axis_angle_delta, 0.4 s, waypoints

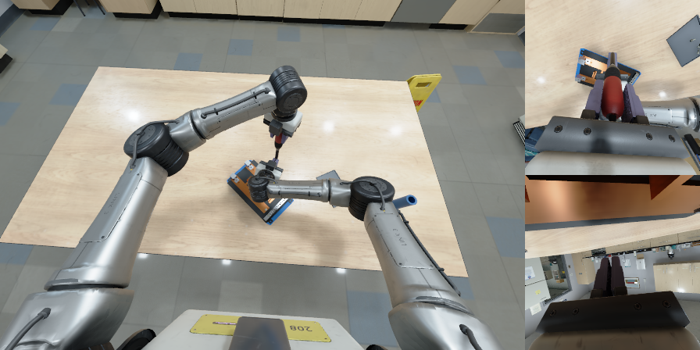R 527 -30 72, 80 -31 -52, 36 93 0, 3. L 542 -35 260, -1 0 -100, -49 -87 0, 30. Base. Camera 216 3 735, 36 2 -93, 5 -100 0

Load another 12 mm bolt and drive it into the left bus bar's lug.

right position: 0.0 0.0 0.0; rotation: -0.43 -0.90 0.08 0.1; gripper: 0.0
left position: 0.1 0.0 0.0; rotation: 0.01 0.00 1.00 15.0; gripper: 0.0
base: 0.0 0.0 0.0
